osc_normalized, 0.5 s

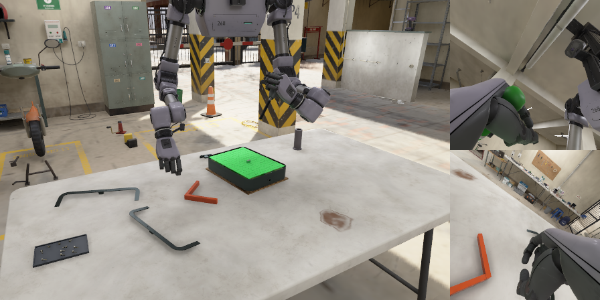R 430 -359 118, 0 1 -100, 100 8 0, 2, tips 15 34 109, 22 58 110, 5 44 74, -11 40 66, -27 37 60. L 362 19 443, -74 -65 19, -52 37 -77, 6, tips 14 -19 127, 19 -35 117, 5 -44 78, -11 -39 75, -27 -36 73. Base. Camera 1530 -505 641, -89 28 -37, 30 95 -1

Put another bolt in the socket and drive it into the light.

[0.000, 0.000, 0.000, 0.000, 0.000, 0.000, 0.97, 0.000, 0.000, 0.000, 0.000, 0.000, 0.000, 0.000, 0.000, 0.000, 0.000, 0.000, 0.000, 0.000, 0.000, 0.000, 0.000, 0.000, 0.000, 0.000, 0.000, 0.000, 1.00, 0.000, 0.000, 0.000, 0.000, 0.000, 0.000, 0.000, 0.000, 0.000, 0.000, 0.000, 0.000, 0.000, 0.000, 0.000, 0.403, -0.910, -0.003]
